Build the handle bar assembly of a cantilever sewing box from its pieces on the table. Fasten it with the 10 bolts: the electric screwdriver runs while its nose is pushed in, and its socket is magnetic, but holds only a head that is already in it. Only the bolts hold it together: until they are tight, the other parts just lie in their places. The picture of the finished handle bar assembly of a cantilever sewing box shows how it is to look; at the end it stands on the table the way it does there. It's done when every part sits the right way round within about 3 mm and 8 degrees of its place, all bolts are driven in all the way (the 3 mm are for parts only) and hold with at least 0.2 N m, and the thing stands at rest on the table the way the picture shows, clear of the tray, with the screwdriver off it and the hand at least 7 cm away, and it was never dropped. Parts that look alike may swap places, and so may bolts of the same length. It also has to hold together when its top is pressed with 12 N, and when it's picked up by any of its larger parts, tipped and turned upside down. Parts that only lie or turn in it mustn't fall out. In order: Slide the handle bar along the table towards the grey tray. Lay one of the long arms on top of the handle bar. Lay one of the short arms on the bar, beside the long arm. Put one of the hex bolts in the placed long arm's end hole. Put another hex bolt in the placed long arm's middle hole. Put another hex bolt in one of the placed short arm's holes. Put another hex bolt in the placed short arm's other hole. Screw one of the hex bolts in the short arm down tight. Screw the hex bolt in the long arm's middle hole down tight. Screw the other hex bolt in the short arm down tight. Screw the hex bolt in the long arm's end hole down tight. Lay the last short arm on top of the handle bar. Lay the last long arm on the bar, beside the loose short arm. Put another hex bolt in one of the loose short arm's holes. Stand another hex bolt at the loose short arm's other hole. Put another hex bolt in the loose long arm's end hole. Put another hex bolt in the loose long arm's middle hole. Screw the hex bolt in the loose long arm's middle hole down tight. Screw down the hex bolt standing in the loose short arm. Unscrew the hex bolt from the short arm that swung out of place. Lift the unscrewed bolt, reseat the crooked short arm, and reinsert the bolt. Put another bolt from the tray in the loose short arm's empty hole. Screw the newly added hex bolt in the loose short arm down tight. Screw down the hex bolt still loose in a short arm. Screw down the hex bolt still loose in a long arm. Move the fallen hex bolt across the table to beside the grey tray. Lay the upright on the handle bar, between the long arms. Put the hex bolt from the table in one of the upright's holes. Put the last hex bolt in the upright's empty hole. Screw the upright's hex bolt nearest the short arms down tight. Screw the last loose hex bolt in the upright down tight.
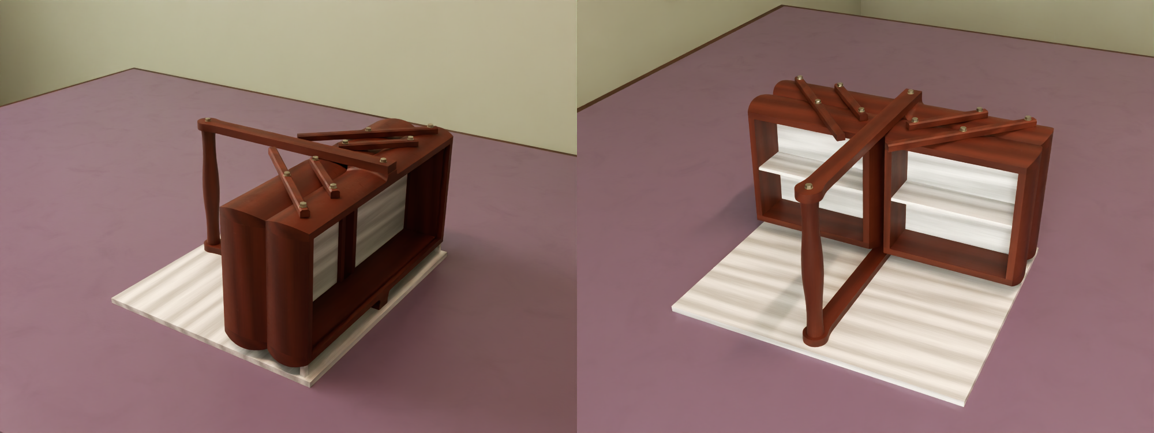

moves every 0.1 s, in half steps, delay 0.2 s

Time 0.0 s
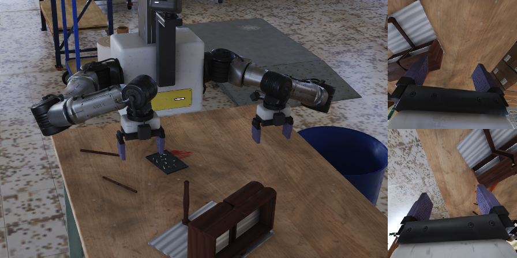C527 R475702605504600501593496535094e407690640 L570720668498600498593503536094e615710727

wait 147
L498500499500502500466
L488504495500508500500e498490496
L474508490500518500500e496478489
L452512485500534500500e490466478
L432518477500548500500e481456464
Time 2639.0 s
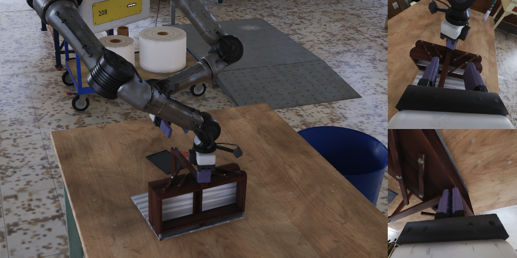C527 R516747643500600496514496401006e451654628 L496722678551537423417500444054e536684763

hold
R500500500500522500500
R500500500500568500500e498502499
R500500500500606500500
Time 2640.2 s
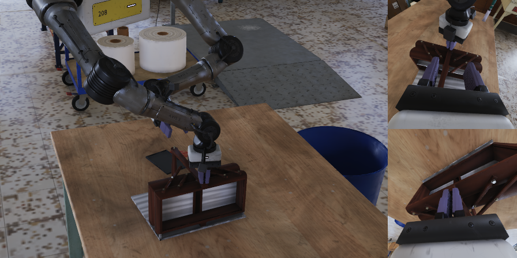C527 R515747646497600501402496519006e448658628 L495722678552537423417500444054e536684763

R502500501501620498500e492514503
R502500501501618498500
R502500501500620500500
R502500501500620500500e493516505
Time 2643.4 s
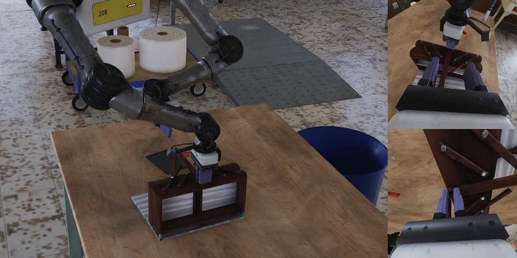C527 R516748647499600504444496583010e446662629 L495722678551537423417500444054e536684763

R500500500500380500500
R498500499500382500500e510486495
R500498500500382500500
R500500500500380500500
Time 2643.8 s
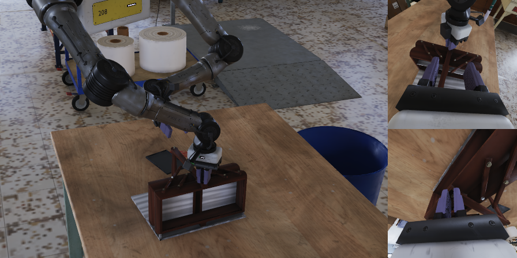C527 R515748646496600501400496497010e448658629 L495722678551538423417500444054e536684763

R500500500500380500500e508486499
R500500500498380499500
R501500498500382500500
R500500500500382500490e508488499
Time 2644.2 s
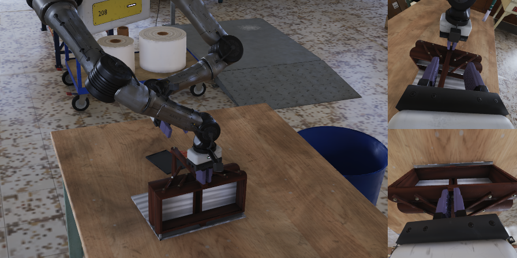C527 R515748644498600497441496420010e450655628 L496722678552537423417500444054e536684763

R500500500500380500500
R500500500500402500500
R500500500500450500500
hold
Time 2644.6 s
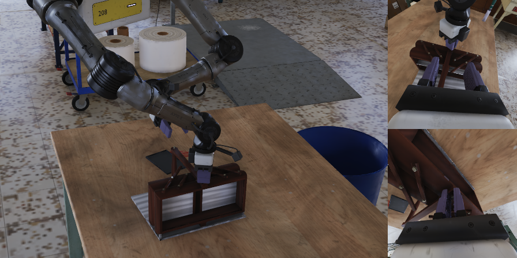C527 R516748643500600496508496400007e451654628 L495722678552537423417500444054e536684763

hold
hold
hold
hold
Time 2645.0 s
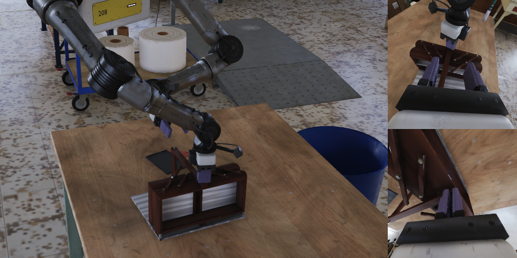C527 R516748643500600496514496401006e451653628 L495722678551537423417500444054e536684763

hold
hold
hold
hold
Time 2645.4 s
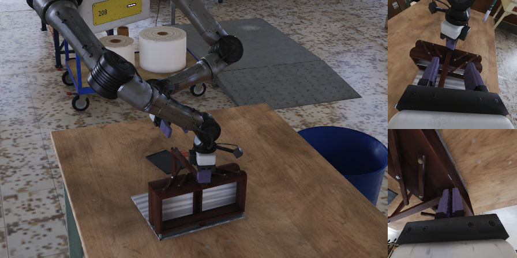C527 R516748643500600496514496401006e451654628 L495722678551537423417500444054e536684763

hold
R500500500500536500500
R499500502500584500500e496502499
R499500502500612500500
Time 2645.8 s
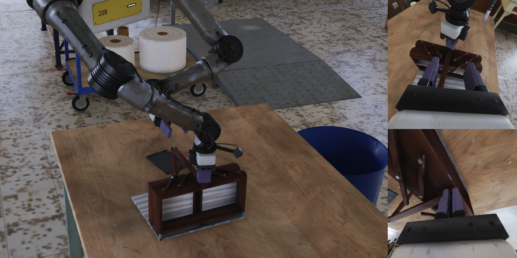C527 R516748643500600496504496400006e451654628 L495722678551537423417500444054e536684763

R499500502500618500500
R499500502500618500500e493508499
R499500502500618500500
R499500502502620501500
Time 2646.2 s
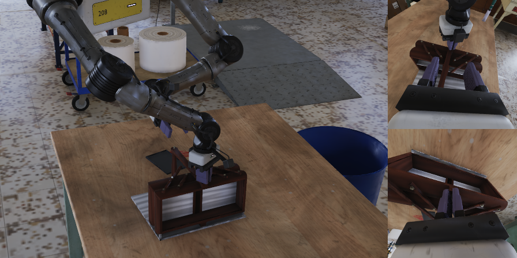C527 R515748644497600497427496432006e450656628 L495722678551537423417500444054e536684763

R499500502502620501500e492510501
R499500502500620500500
R500500503500620500500
R502500501500618500500e492512503
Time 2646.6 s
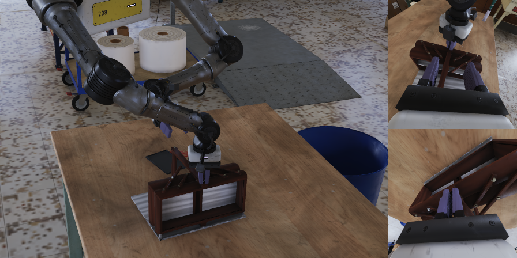C527 R515748646497600501404496526006e448658628 L495722678551537423417500444054e536684763

R502500501501618498500
R502500501501620498500
R502500501501620498500e493514505
R502500501500620500500
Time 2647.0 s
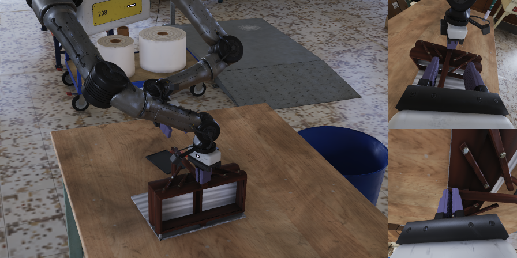C527 R516748647499600504450496587006e446662629 L495722678551538423417500444054e536684763

R502500501500620500500
R502500501500618500500
R502500501501618498500e492516506
R502500501501620498500
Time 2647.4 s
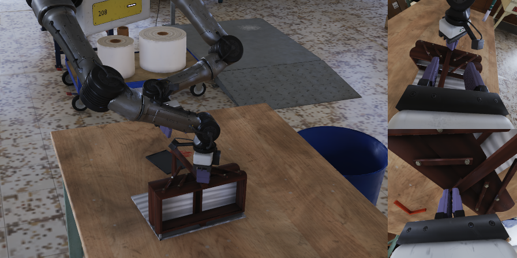C527 R518748646502600503536496593006e444665631 L495722678551538423417500444054e536684763

R503500500500620500500
R502500501500620500500e491518508
R500500500498618499500
R500500500498618499500
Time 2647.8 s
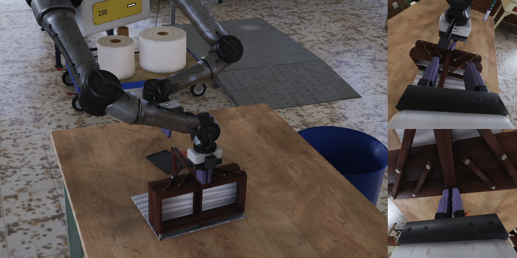C527 R518748645504600501596496529006e442669633 L495722678551538423417500444054e536684763

R500500500500620500500e489520512
R500498500500620500500
R500500500500616500514
R500500500500548500504
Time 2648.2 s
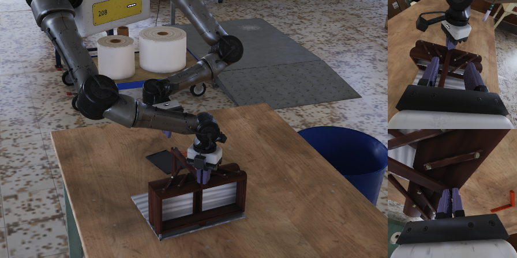C527 R517748643503600497583496444006e440674635 L496722678551537423417500444054e536684763

R500500500500452500500e504486490
R500500500500396500500
R500500500500382500500
R500500500500380500500e510476485
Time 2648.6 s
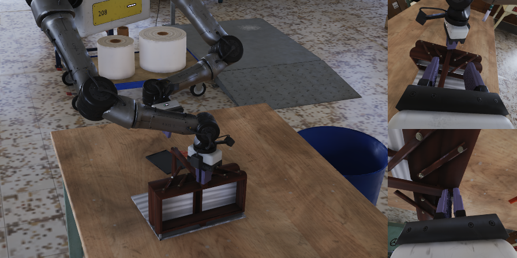C527 R518748643504600498594496466010e440673635 L495722678552537423417500444054e536684763

R498500499500380500500
R501498498500380500500
R500498503502380501500
R500500503502380501500e514478491
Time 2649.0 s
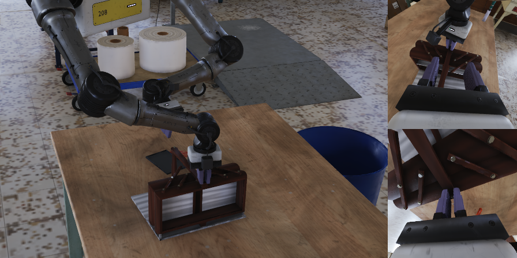C527 R519748644504600501590496543010e442669632 L495722678551537423417500444054e536684763

R500500500500382500500
R501500498500382500500
R500500500500380500500e511480494
R500500500500380500500
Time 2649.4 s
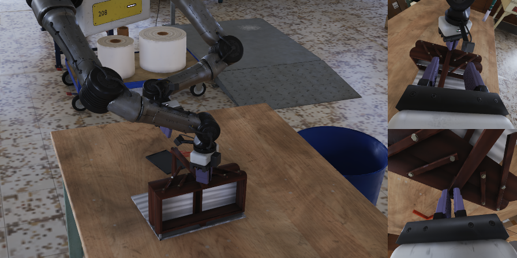C527 R518748647501600504512496599010e444665630 L495722678551537423417500444054e536684763

R500498497500380500500
R498500499500380500500
R500498500500382500500e511480496
R500498500500382500500
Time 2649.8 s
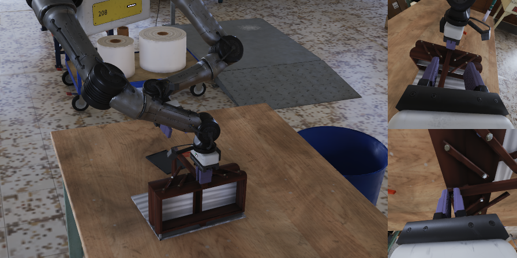C527 R516748647498600504430496571010e446661629 L495722678552537423417500444054e536684763

R502500501500380500500
R500502500500380500500
R500500500500382500500e511484496
R501498498500382500500
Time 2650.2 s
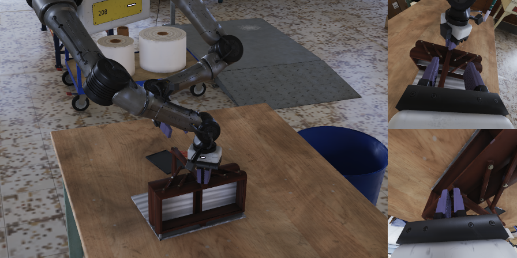C527 R515748646496600501401496490010e448658629 L495722678551538423417500444054e535684763

R500498500500380500500
R499500502500380500500e508488499
R499500502500380500490
R501498498500382500500
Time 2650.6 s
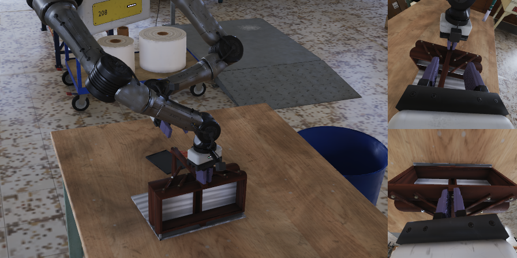C527 R515748644497600497446496416010e450655628 L495722678551537423417500444054e536684763

R500500500500382500500e508490499
R500500500500416500500
R500500500500464500500
hold
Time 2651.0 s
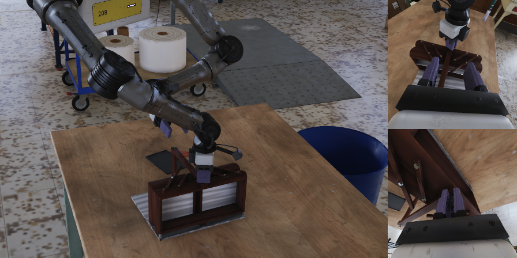C527 R516747643500600496514496401006e452653628 L495722678551537423417500444054e536685763

hold
hold
hold
hold
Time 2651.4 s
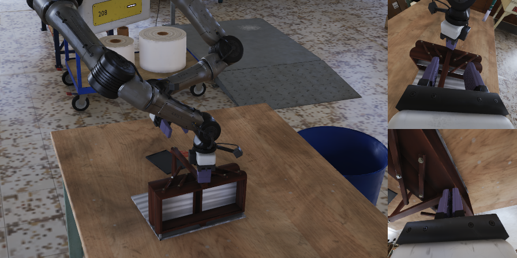C527 R516748643500600496515496401006e452653628 L495722678551537423417500444054e536685763

hold
hold
hold
hold
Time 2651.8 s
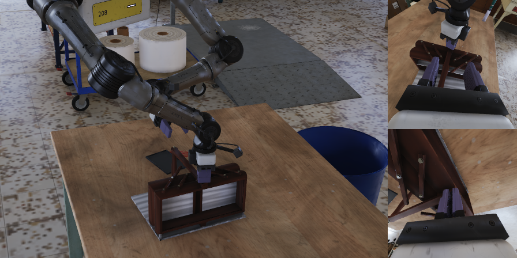C527 R516748643500600496514496401006e452653628 L495722678551537423417500444054e536685763

R500500500500518500500
R500500500500564500500
R500500500500604500500e494506500
R500500500500618500500
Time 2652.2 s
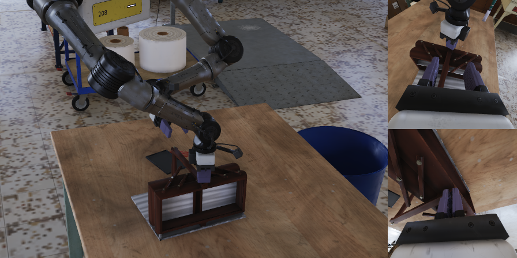C527 R515748643499600496483496402006e451654628 L495722678551537423417500444054e536685763

R502500501500618500500
R500500503500618500500e493508499
R502500501500620500500
R502500501501620498500
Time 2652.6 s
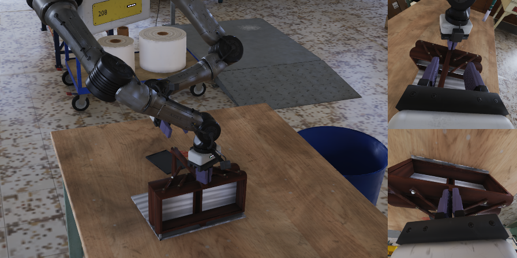C527 R515748645496600498412496452006e450656628 L495722678551537423417500444054e536684763

R502500501501620498500e492512503
R502500501500618500500
R502500501500618500500
R502500501500620500500e492514501
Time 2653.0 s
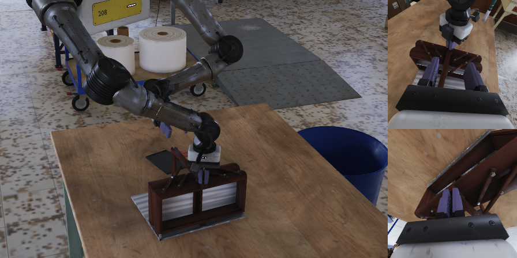C527 R515748646496600502404496528006e448658629 L495722678552537423417499444054e536684763

R502500501501620498500
R502500501501620498500
R502500501500620500500e490514505
R502500501500618500500
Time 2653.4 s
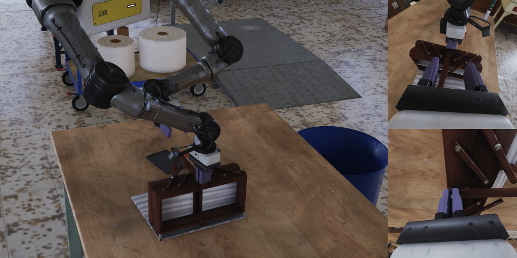C527 R517748647499600504462496592006e446662629 L495722678551538423417500444054e536684763

R502500501500618500500
R502500501498620499500e490516505
R502500501498620499500
R500500500501618498500
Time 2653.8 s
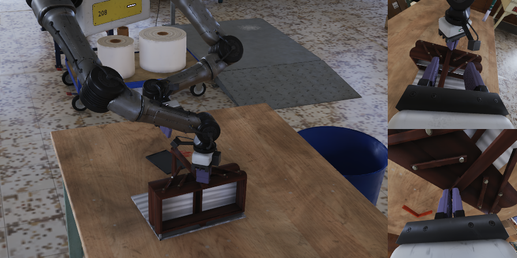C527 R518748646502600503549497587006e444665631 L495722678551538423417500444054e536684763

R500500500501620498500e488518508
R500500500500620500500
R500500500500618500500
R500500500500618500500e491518511
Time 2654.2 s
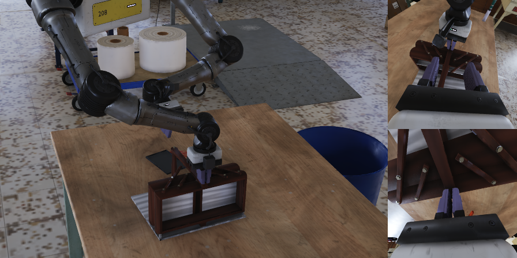C527 R518748644504600500600496505006e442670633 L496722678552537423417500444054e536684763

R500500500500618500500
R500500500500620500500
R500500500500584500515
R500500500500490500504e502494494
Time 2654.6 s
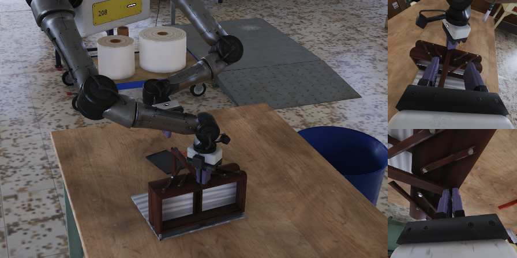C527 R517748643502600497569496427006e439674636 L495722678551538423417500444054e536684763

R500500500500412500500
R501500498498384499500
R500498500500380500500e512476486
R500498500500380500500
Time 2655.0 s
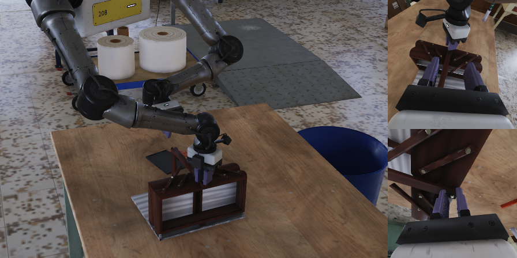C527 R518748643504600498595496469011e440672634 L495722678551537423417500444054e536684763

R501498498500380500500
R499502502500382500500e511478491
R499502502500382500500
R500500500500380500500
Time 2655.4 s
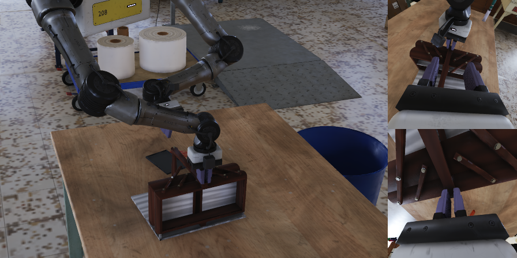C527 R518748645504600502584496555010e443667632 L495722678552537423417500444054e536684763

R500500500500380500500
R500498500500380500500e512478492
R500498500499382502500
R500498500500382500500
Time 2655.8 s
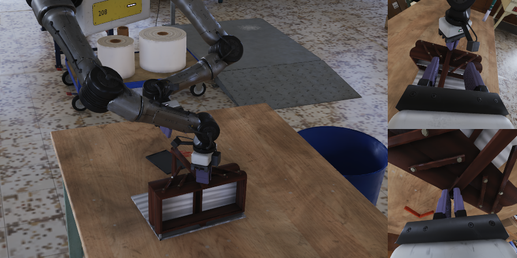C527 R517748647501600504498496600010e445663630 L495722678552537423417500444054e535684763

R502500501502380501500
R500500497500380500500e512482495
R501500498500380500500
R498500499500382500500
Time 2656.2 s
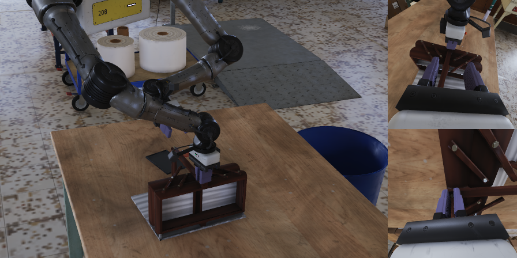C527 R516748647498600504428496569010e447660629 L495722678551538423417500444054e535684763

R500500500500382500500
R500500500500380500500e511484496
R500500500500380500500
R502498501500382500500
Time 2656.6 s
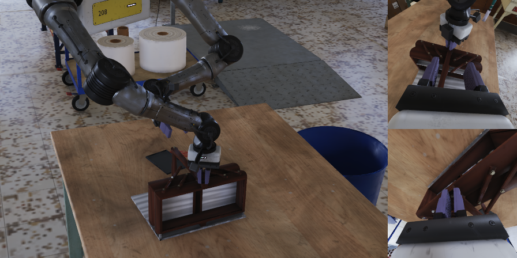C527 R515748645496600500403496476010e449657629 L495722678551537423417500444054e536684763

R500500503500382500500e508488499
R499500502500380500500
R500500500500380500490
R500502500500380500500e509490502
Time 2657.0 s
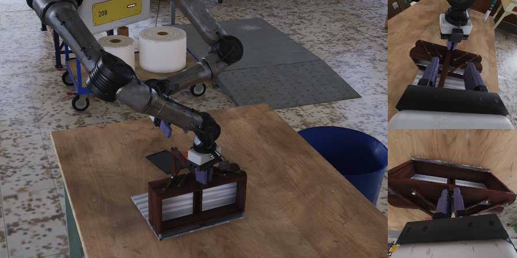C527 R515748644498600497448496415010e450655628 L495722678551537423417500444054e536685763

R500502500500400500500
R501500498500446500500
hold
hold
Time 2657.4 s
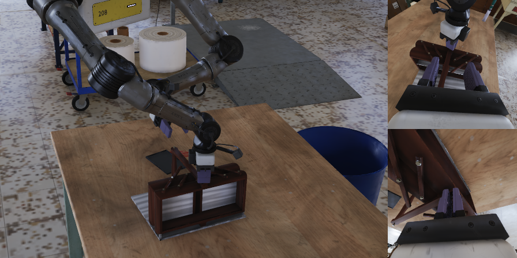C527 R516748643500600496515496401006e452653629 L495722678551537423417500444054e536684763

hold
hold
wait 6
R499500502500522500500
R500502500500568500500
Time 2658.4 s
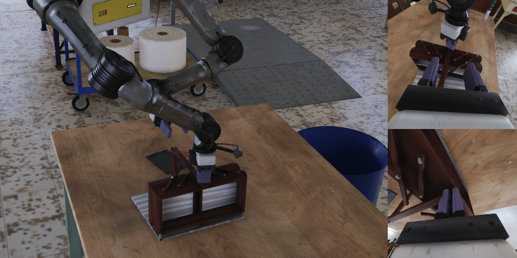C527 R516748643500600496512496401006e452653628 L495722678551537423417500444054e536684763

R500502500501604498500e496506502
R500502500501618498500
R500502500500620500500
R500502500500620500500
